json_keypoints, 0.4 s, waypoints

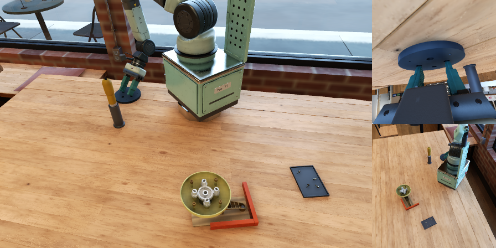R 228 -278 31, 68 23 -70, -31 95 1, 47. Camera 496 680 667, -39 -63 -67, -83 55 -4
{"arm": {"points": [147.2, -304.5, 114.9, 238.7, -309.4, 30.4, 217.9, -245.6, 30.8]}}

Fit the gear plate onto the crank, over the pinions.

{"arm": {"points": [147.2, -304.6, 111.9, 238.7, -309.5, 27.4, 217.9, -245.7, 27.9]}}
